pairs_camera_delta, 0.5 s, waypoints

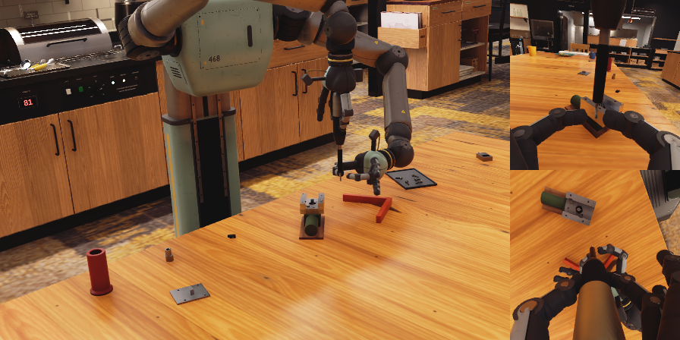R 210 -117 1618, 3 94 35, -26 -33 91, 19, tips 0 -20 144, 23 77 145, 0 17 145, -23 78 145. L 226 14 1665, -76 25 -60, -65 -21 73, 16, tips 0 18 129, 23 -102 129, 0 -16 130, -23 -102 129. Base. Camera 660, -6 -95 -32

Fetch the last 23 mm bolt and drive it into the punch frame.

R: position x=-54 y=+24 z=-26 rotation rx=+0.3 ry=+0.0 rz=-0.2 grip=-15 thumb thumb_x=+0 thumb_y=+25 thumb_z=-11 index index_x=+0 index_y=+0 index_z=+0 middle middle_x=+0 middle_y=-38 middle_z=-24 ring ring_x=+0 ring_y=+1 ring_z=+0 | L: position x=+13 y=+2 z=+3 rotation rx=+0.6 ry=+1.8 rz=-0.7 grip=+1 thumb thumb_x=+0 thumb_y=+0 thumb_z=+0 index index_x=+0 index_y=+0 index_z=+0 middle middle_x=+0 middle_y=+0 middle_z=+0 ring ring_x=+0 ring_y=+0 ring_z=+0 | base forward=+0 left=+0 turn_left=+0.0
